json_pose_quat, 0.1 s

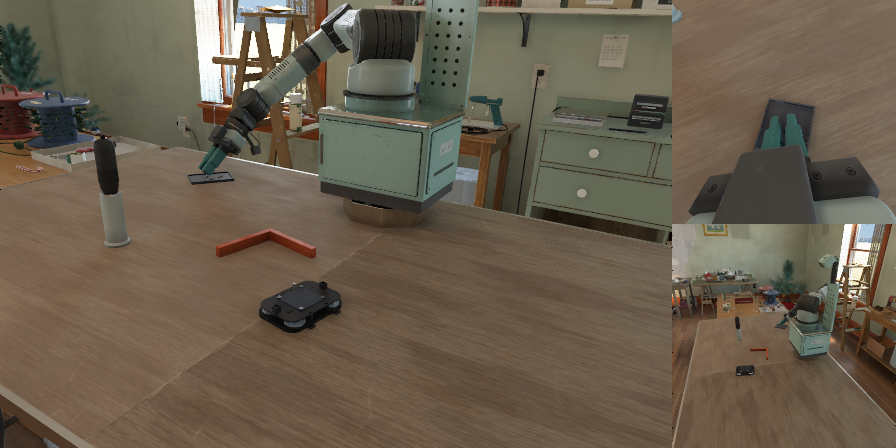R 46 -519 30, 70 -18 -70, -24 -97 0, 10. Camera 1023 478 414, -80 -48 -37, -52 85 3
{"arm": {"position": [0.046, -0.519, 0.030], "rotation": [0.050, 0.914, -0.113, 0.387], "gripper": 0.010}}

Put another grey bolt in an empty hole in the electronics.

{"arm": {"position": [0.046, -0.519, 0.027]}}
